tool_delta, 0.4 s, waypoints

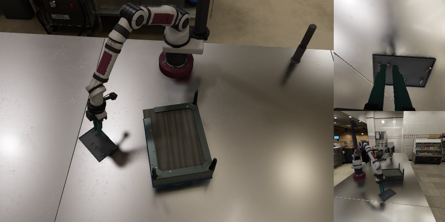R -291 1070 595, -15 98 -14, 66 0 -75, 13. Camera 1108, 0 84 54, 100 0 0

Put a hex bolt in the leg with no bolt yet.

R503499521
